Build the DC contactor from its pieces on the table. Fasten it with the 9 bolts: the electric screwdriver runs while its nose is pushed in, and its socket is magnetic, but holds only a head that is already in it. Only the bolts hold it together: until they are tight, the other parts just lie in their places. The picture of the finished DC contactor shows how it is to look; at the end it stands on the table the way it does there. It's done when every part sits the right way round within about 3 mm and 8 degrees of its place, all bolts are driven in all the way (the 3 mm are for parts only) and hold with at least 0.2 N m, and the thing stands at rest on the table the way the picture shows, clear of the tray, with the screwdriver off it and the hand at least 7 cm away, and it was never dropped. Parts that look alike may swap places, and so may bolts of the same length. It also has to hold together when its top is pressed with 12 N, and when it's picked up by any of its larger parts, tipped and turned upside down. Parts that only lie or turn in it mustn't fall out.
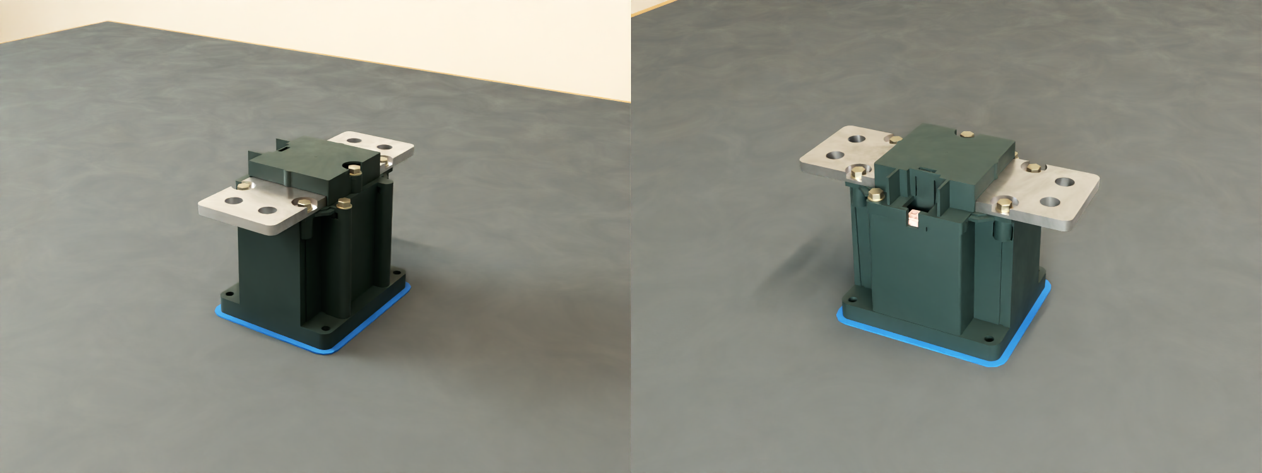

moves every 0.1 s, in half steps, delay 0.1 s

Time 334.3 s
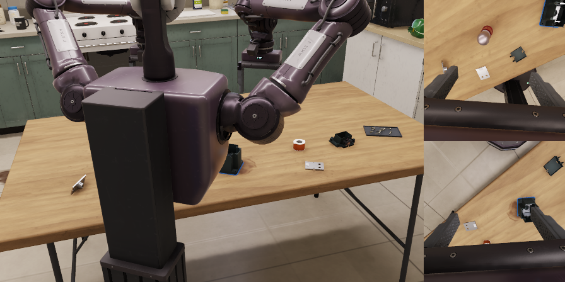C527 R534611548500600499405500531110e572541483 L444614587500600500595500469110e389536533

R500498497 L500498497
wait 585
L499500498
R499496498
R499490498
R500486497e501486504 Le500490510
R499482496 L499500496
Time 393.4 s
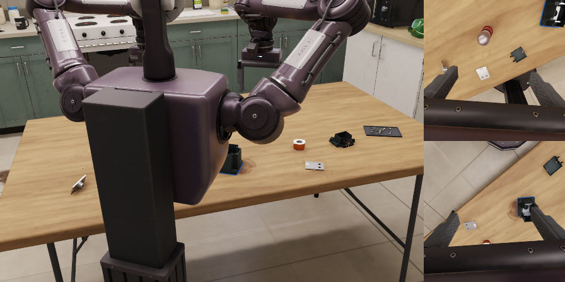C527 R534610548500600499405500531110e571540483 L444614587500600500595500469110e389536533

R498478497e501476504 Le498484514
R500472497e501470504 Le499480516
R500468497e501466504 Le499478516
R500468497e499468506 Le499480516
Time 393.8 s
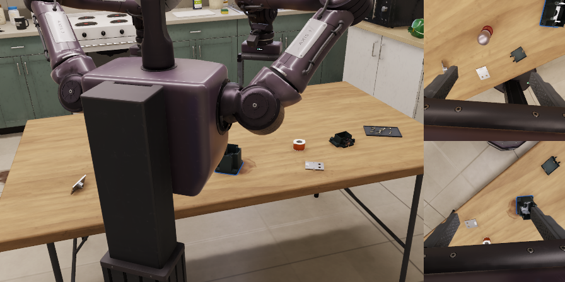C527 R534604548500600499405500531110e572535483 L444614587500600500595500469110e388533535

R499464498e498464504 Le500478517
R499460498e498460504 Le500476517
R500458497e498460504 Le501474519
R500458497e501458504 Le501474519
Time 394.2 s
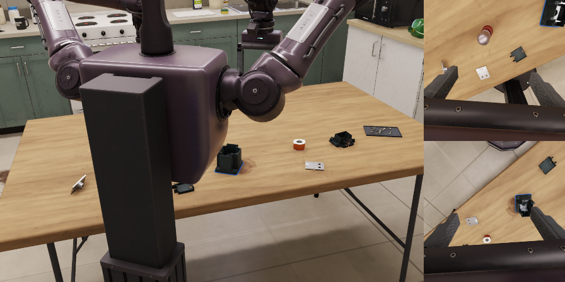C527 R534596548500600499405500531110e571527483 L444614587500600500595500469110e387528538

R500456497e501458504 Le502472520
R500456497e499458506 Le504472519
R500456497e498456504 Le504474519
R499458496e498458504 Le505474521
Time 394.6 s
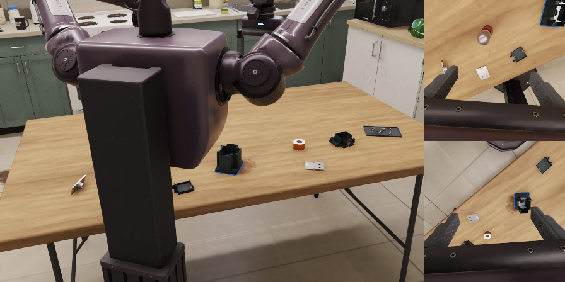C527 R534586548500600499405500531110e572517483 L444614587500600500595500469110e386521542

R499458496e498460504 Le507474520
R500460497e498462504 Le505476518
R500462497e498462504 Le507478517
R500466497e499466506 L500498497e507480517
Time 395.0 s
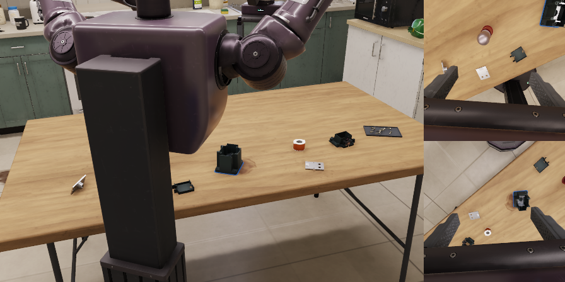C527 R534577548500600499405500531110e572508483 L444614587500600500595500469110e387515545

R500470497e499470506 Le508482514
R500472497e498474504 Le506484513
R499476496
R498480497e498480504 Le507488510
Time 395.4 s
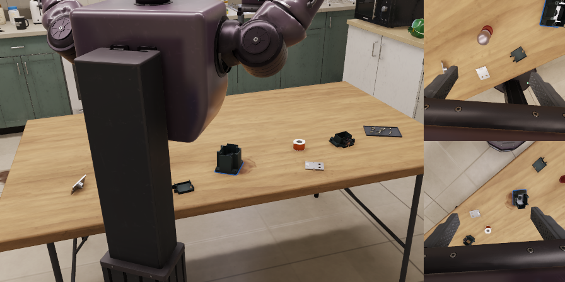C527 R534571548500600499405500531110e572501483 L444615587500600500595500469110e387511548

R499484498 L499496498
R500488497
hold
hold
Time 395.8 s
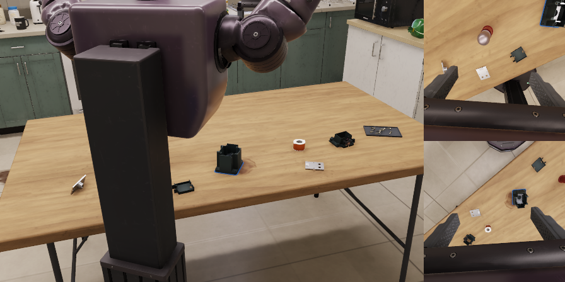C527 R534568548500600499405500531110e571498483 L444615587500600500595500469110e388510549

hold
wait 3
B501500501
B504498508
R500500497 L500498497 B510494520
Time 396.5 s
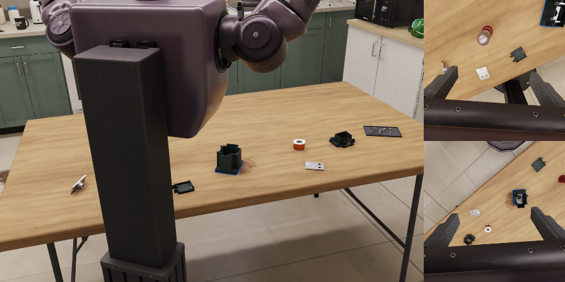C527 R533568548500600499405500531110e571498483 L444614587500600500595500469110e388510549

B517491534
B523488546
B528485556
B532484564
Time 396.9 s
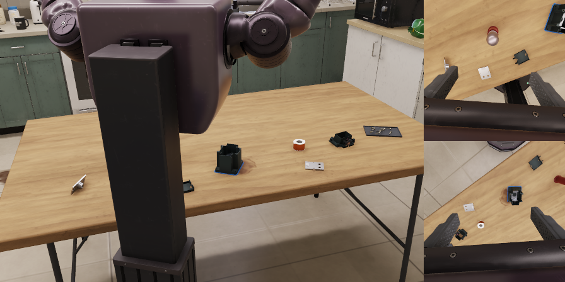C527 R530568559500600500402500522110e574498499 L437614589500600500598500478110e385510547

B535483569
B536482572
B536482573
B535483571
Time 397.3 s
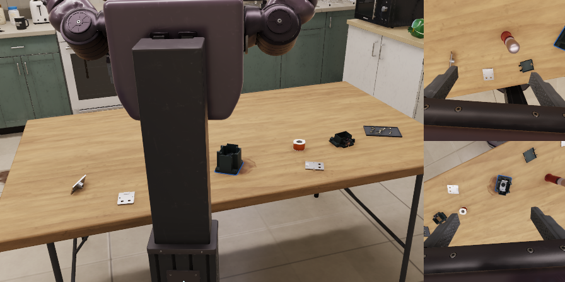C527 R520568583500600499400500501110e575498533 L423614594500600500600500499110e380509540

B533484565
B529486557
B524488548
B518490537
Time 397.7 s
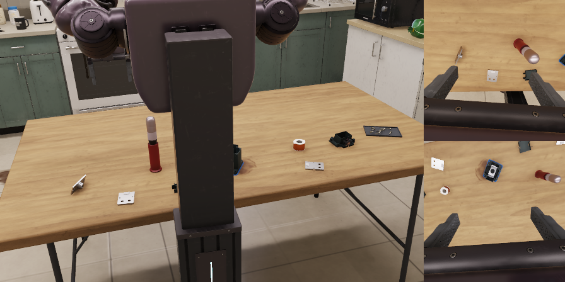C527 R505568604500600499402500480110e569498565 L407614594500600500598500520110e377509533

B512493525
B505497511
hold
hold
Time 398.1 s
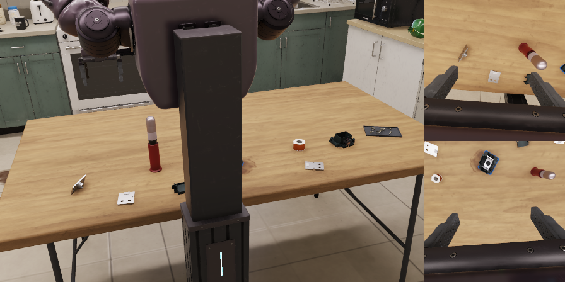C527 R497568611500600499404500473110e565498578 L401614594500600500596500527110e375509530

hold
hold
hold
hold
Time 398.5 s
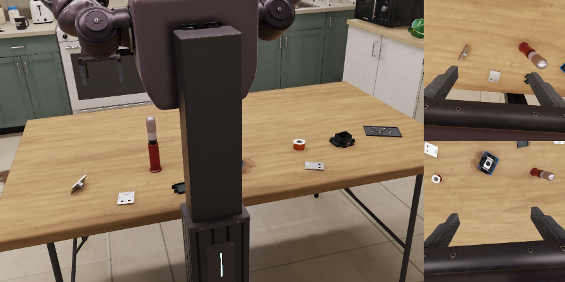C527 R498568610500600500404500473110e565498578 L401614593500600500596500527110e376509531

hold
hold
hold
hold
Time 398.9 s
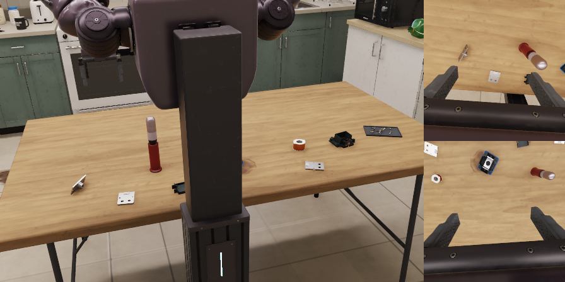C527 R498568611500600499404500473110e565498578 L401614593500600500596500527110e376509531

hold
hold
hold
hold
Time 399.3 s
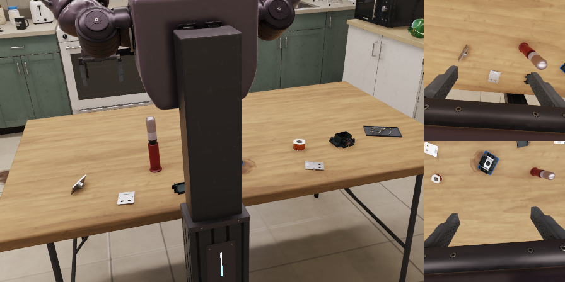C527 R498568611500600499404500473110e565498578 L401614593500600500596500527110e376509531

hold
hold
hold
hold
hold
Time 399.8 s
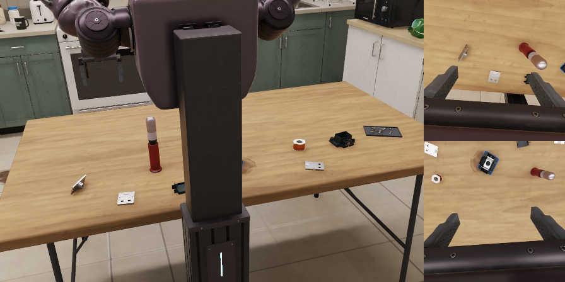C527 R498568611500600499404500473110e565498578 L401614593500600500596500527110e376509531

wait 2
R504500499
R509500506503498500500
R518500515504498499500
R527502521506496498500
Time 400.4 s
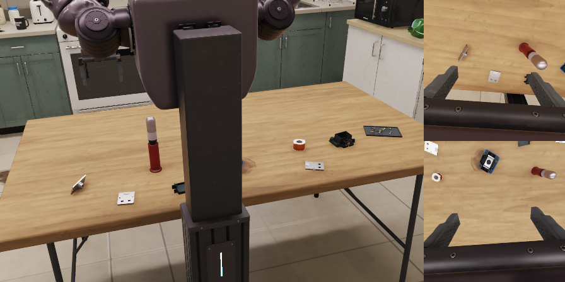C527 R499568612500600501404500472110e566498578 L401614593500600500596500527110e376509531

R534502528509494499500e512496489
R543502533510494498500
R551504538510492498500e519498485
R559506542512490496500
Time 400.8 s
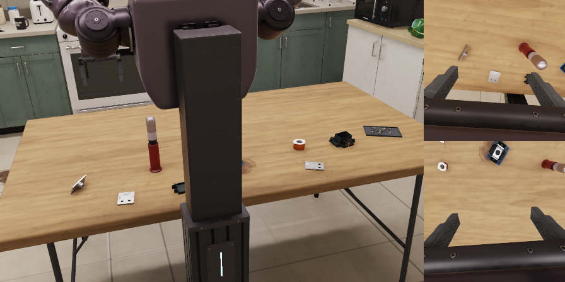C527 R507569619502600507405504468110e569498575 L401614593500600500596500527110e376509531

R568506545514490495500e523502481
R578508545513490494500
R586508543513488491500e530504477
R593512542515486490500e531504474
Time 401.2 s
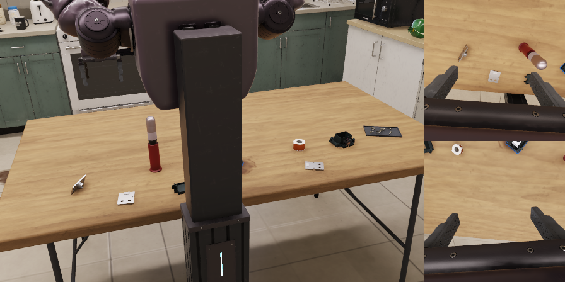C527 R523571630505599516409511461110e576499571 L401614593500600500596500527110e376510530

R599516541515486490500
R604520534512484489500e536512475
R608524529510482486500
R611532523509482484500e537518472
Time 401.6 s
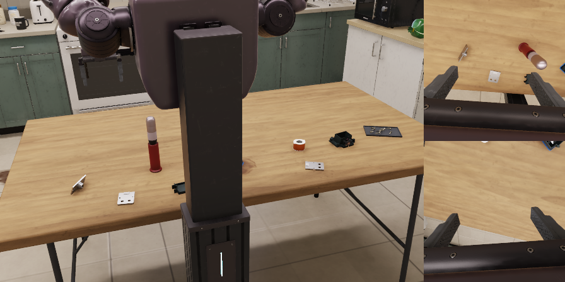C527 R545575638510596526415522451110e585501564 L402614593500600500596500527110e376509531

R610540514507480485500
R607546506506478484500e537528472
R602556499502478482500
R596564491499476481500
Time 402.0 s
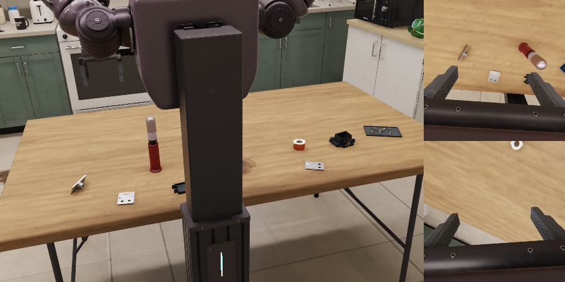C527 R569585641516593532428533440110e594507556 L402614593500600500596500527110e376510531

R585570485497474482500
R576578479497472482500
R565584474496470483500e530544484
R553588471491472484500e530554491
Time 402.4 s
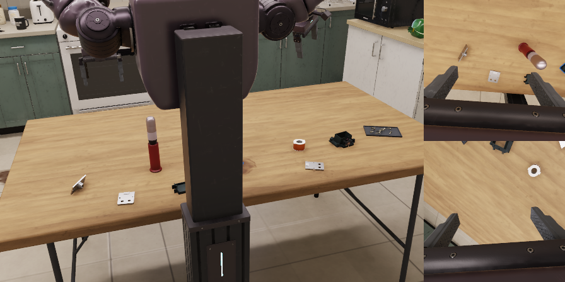C527 R587602638521592533447539425110e602516551 L402614593500600500596500527110e376510531

R543590470491474484500e527560496
R534592472491474487500e524564500
R522594472489476488500e522570504
R513596474488478489500e518574512
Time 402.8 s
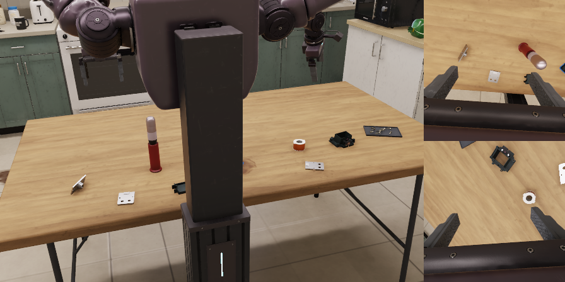C527 R597623632524592531467537413110e608528548 L402614593500600500596500527110e376510531

R504594478488478489500e513574518
R496590481486476488500e504572524
R487586482485476489500
R481580484485474489500
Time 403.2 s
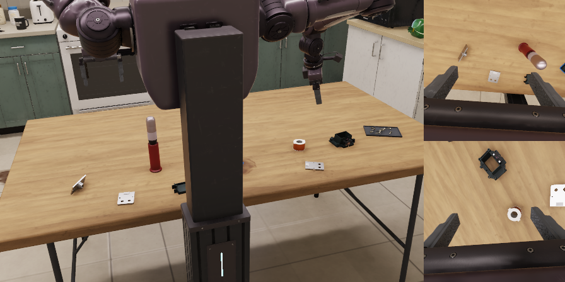C527 R597645628526593525487529405110e611543552 L402614593500600500596500527110e376510531

R479570488487472485500
R479562490487472485500e487552534
R477552494490472485500e484542536 Le501496509
R477546499490472485500
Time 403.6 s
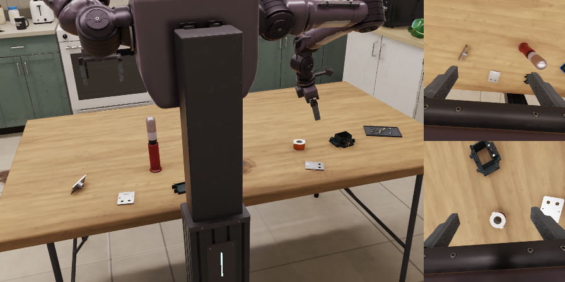C527 R593660626531593521510519402110e609556558 L402614593500600500596500527110e376509531

R477540502490468482500e479534539
R481530501491472484500
R483522504492476486500
R488518504494480485500e480516531
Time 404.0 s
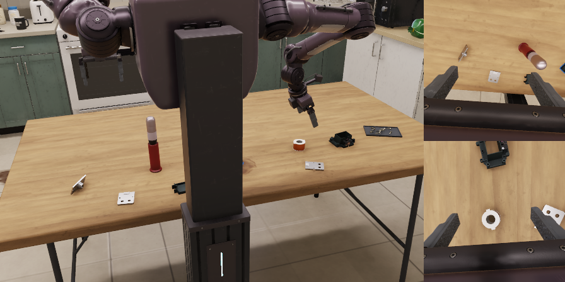C527 R588669627537590521533509406110e606562565 L402614594500600500596500527110e376509531

R491514504495482486500
R492508506498484490500
R492506503497488492500e488506518
R496502501498490494500
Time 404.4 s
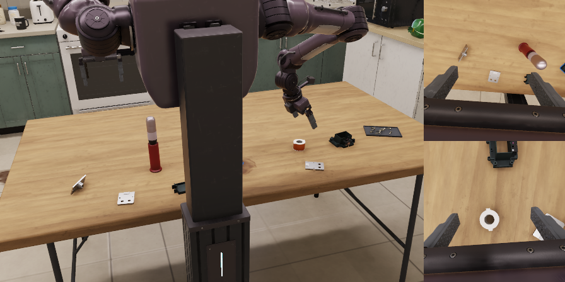C527 R586672629542587524546502411110e602565570 L402614593500600500596500527110e376509531

R496500501499494496500
hold
R500498497500500500500
hold
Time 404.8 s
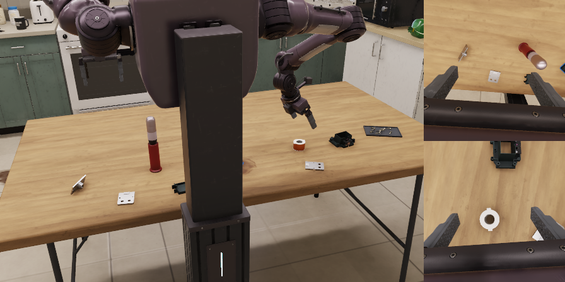C527 R586672629544587524549500413110e601566572 L402614593500600500596500527110e376509531

hold
R499498498
hold
R499500498500500500460
R499506498500500500460
R498514497500500500460
R498526497
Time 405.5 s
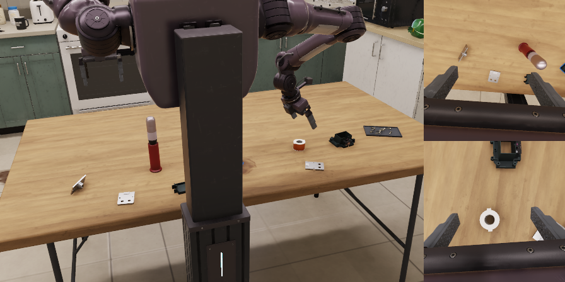C527 R586673630544587524549500413110e601566572 L402614593500600500596500527110e376509531

R496538498
R498550497502500499460
R499554496502500499460
R498544497500500500460
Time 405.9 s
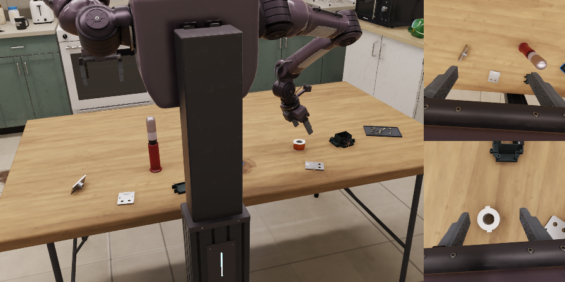C527 R586682629544587524549500413069e598570574 L402614593500600500596500527110e376509531

R497532500500500500465
R499520498e488510514
R500510497
R500502497
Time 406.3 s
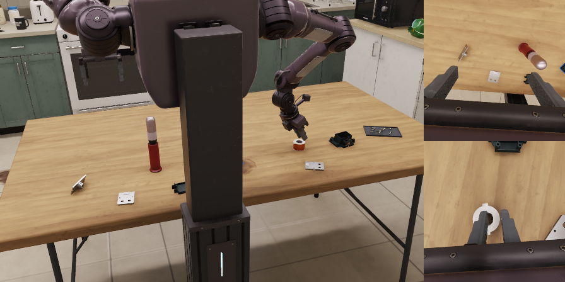C527 R586690629544586524549499413019e595574577 L402614593500600500596500527110e376509531

hold
hold
hold
hold
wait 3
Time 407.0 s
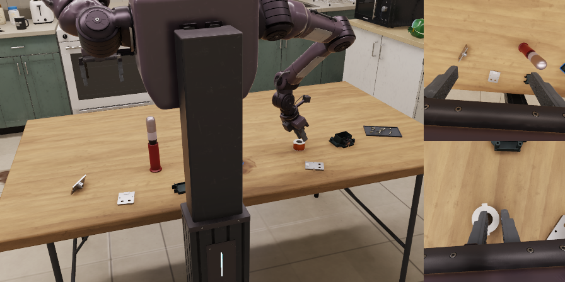C527 R586691629544586524549500413019e595574577 L402614593500600500596500527110e376509531

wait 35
R499500498
R500504497
R502508496501498502500
R500510497
R500510497
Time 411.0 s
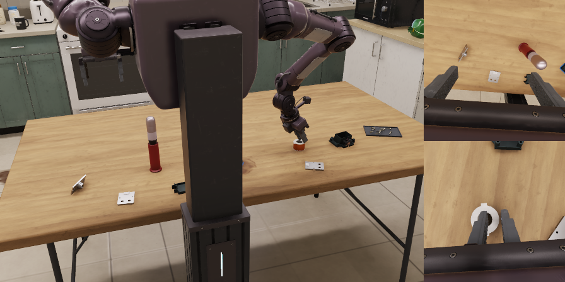C527 R586692629543587525549500413019e595574577 L402614593500600500596500527110e376509531

R499510496
R499510496
R494508499
R491508501500500503500
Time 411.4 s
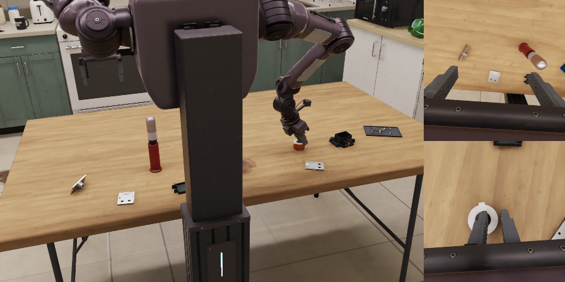C527 R586695629543587525549500413019e594576577 L402614593500600500596500527110e376509531

R490504500497500507500
R490500500496500508500
R490500500492500513500
R492502499489500522500
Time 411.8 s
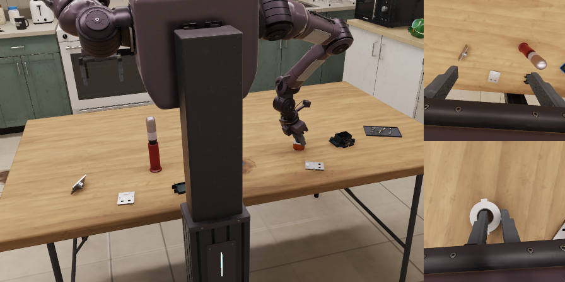C527 R584696629539589522549500413020e594576578 L402614593500600500596500527110e376509531

R494504499483500529500
R496506498482500530500
R496504498483500531500
R498506497483500531500
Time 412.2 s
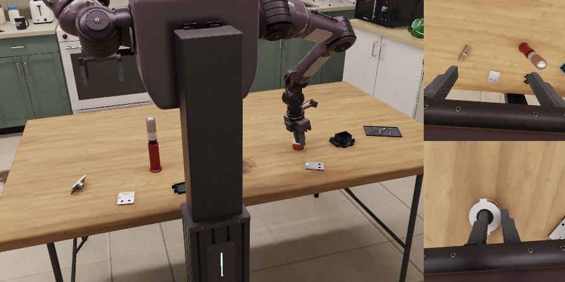C527 R583697629519598511549500413020e596574577 L402614593500600500596500527110e376509531

R498506497485500528500
R499506498489500520500
R499508498494500509500
R500506497
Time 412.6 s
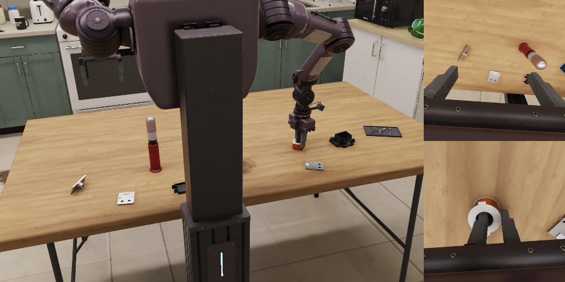C527 R583699629500600501549501413019e595575577 L402614593500600500596500527110e376509531

R500504497
hold
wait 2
R499496498500500500481
hold
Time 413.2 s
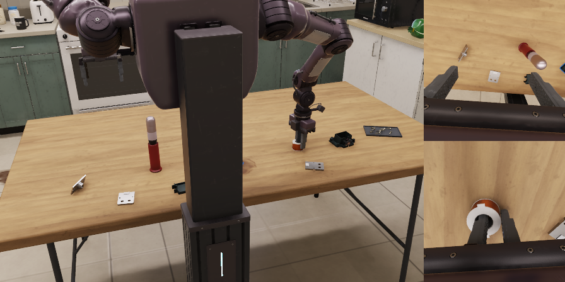C527 R583700629500600500549500413019e594576578 L402614593500600500596500527110e376509531

hold
hold
hold
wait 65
R499492498
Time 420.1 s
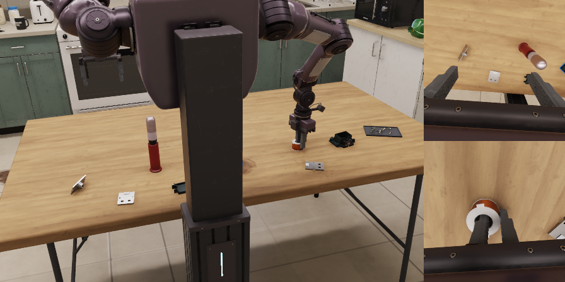C527 R583700629500600500549500413016e594576578 L402614593500600500596500527110e376509531

R498484497
R496472498
R494464495
R486458490501496502500
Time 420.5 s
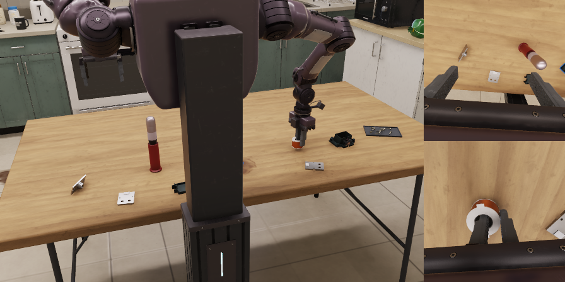C527 R583696629500600500549500413016e595574577 L402614594500600500596500527110e376509531

R474454484500492500500
R457458477502486499500
R441464468500482500500
R426466461500480500500
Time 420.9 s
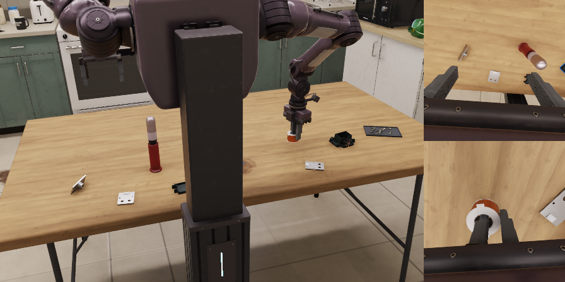C527 R576688625500600501556500417016e599569574 L402614593500600500596500527110e376509531

R417466458499476498500
R414470457499474498500e494496512
R416474456500476500500
R417476455500476500500
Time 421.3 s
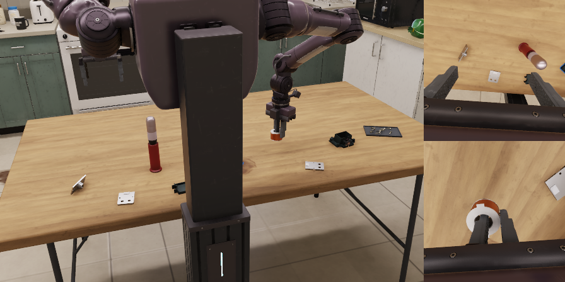C527 R558681617501600500570499429016e600567574 L402614593500600500596500527110e376509531

R415476455500476500500
R414476457499476498500
R416478461499474498500
R415476462500476500500e460514537
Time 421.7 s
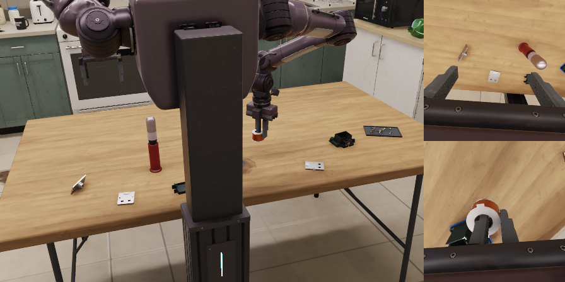C527 R539677608502600500582498443016e596570578 L402614593500600500596500527110e376510531

R414476457498476501500
R421482457499476498500
R430488463500480500500
R442498470500484500500
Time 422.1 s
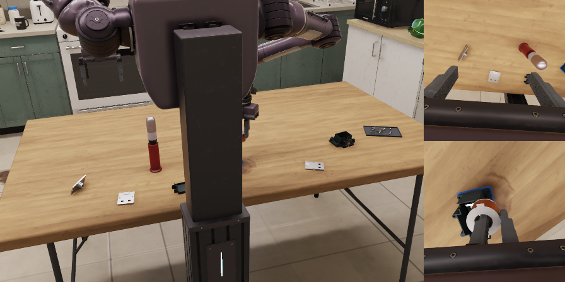C527 R521673600503600500591498459016e587573586 L402614593500600500596500527110e376509531

R458508478500488500500
R474516487500492500500
R488518494500496500500
R497514495
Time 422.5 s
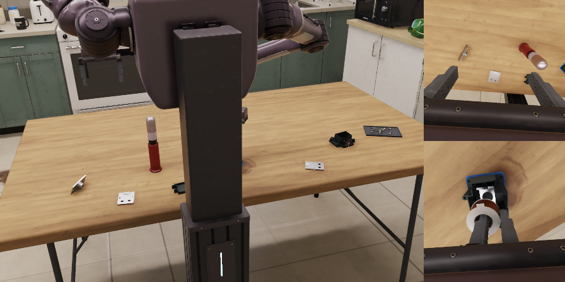C527 R512675596503600500594497467016e579578590 L401614593500600500596500527110e376509531

R500508497
hold
hold
R500498497
hold
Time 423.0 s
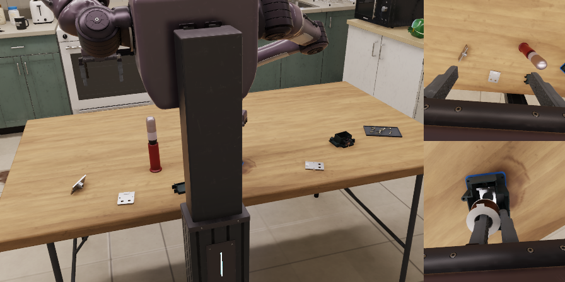C527 R512677596503600500594497467016e579579590 L402614593500600500596500527110e376509531

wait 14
R502502499
R502508499
R502518499498498501500
R502528499
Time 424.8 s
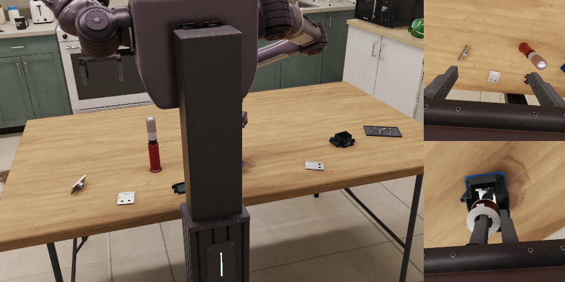C527 R513679596503600500594497467016e578580590 L402614593500600500596500527110e376509531

R502538499500500500500
R500544497
R500542497e483514504
R503536498
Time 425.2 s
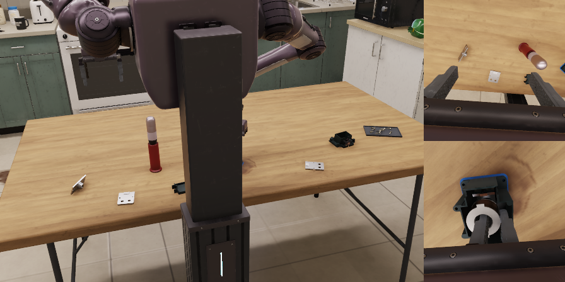C527 R513689596503600499595497467016e577583590 L402614593500600500596500527110e376509531

R502526499
R502518496500500500500
R502510499
hold
